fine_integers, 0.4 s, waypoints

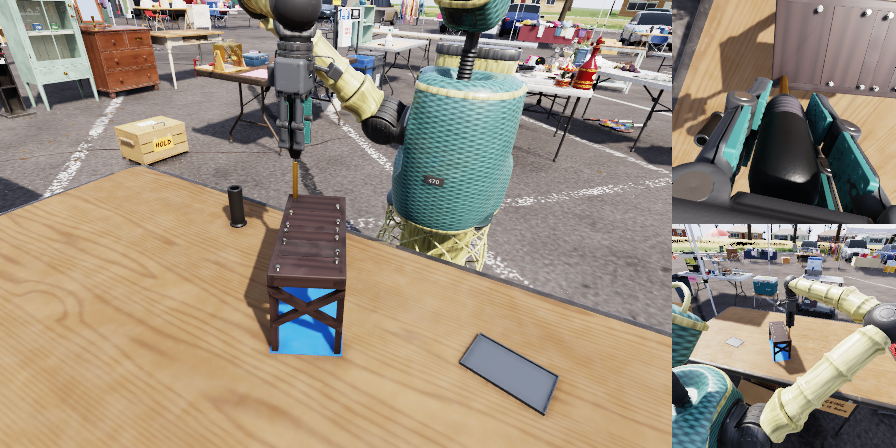R 641 -217 325, 1 -1 -100, 97 24 0, 33. Base. Camera 1244 162 564, -77 -36 -53, -45 89 5
64134,-21668,32541,19292,24625,-110,3310,0,0,0

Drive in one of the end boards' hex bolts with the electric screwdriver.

64149,-21731,32114,19357,24665,-63,2330,0,10,1
